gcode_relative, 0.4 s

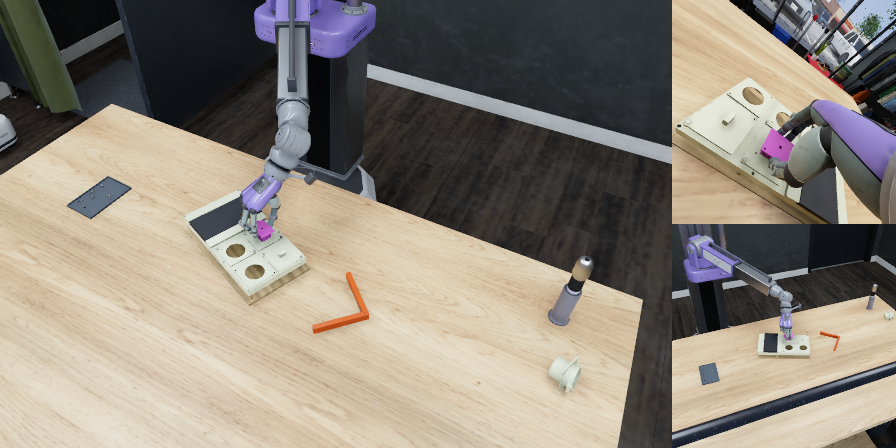R 794 346 77, 5 0 -100, 93 -36 5, 34, tips 15 24 121, 24 73 123, 6 73 122, -8 28 64, -17 31 57. Base. Camera 1531 936 1021, -63 -33 -71, -47 88 1

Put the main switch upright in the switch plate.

G91 G1 X0.6 Y0.2 Z-7.4 A0.0 B0.0 C0.0 S19.5
M100 (thumb) 1.5 0.1 0.0
